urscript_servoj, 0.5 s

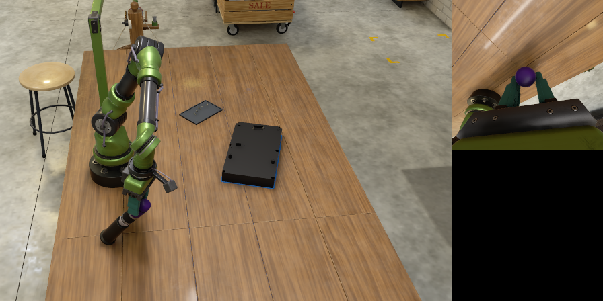R joints 24 28 -65 101 -8 87 90, 81 -365 940, -16 8 -98, -46 -89 0, 34. Camera 143 -1389 1902, 13 78 -61, 99 -14 3
servoj([0.4108, 0.4910, -1.1302, 1.7584, -0.1402, 1.5162, 1.5654])
rq_move(162)

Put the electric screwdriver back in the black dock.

servoj([0.3656, 0.4078, -1.2082, 1.8316, -0.2506, 1.5209, 1.5509])
rq_move(187)
